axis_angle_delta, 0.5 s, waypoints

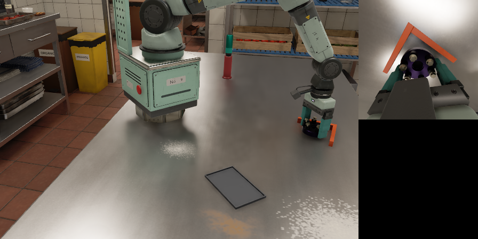R 366 -434 782, 0 -1 -100, -26 -97 0, 83. Camera -540 -1012 1318, 47 76 -46, 85 -53 0

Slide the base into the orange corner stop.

position: 1.0 -0.2 -0.1; rotation: -0.34 -0.92 0.22 0.1; gripper: 7.3
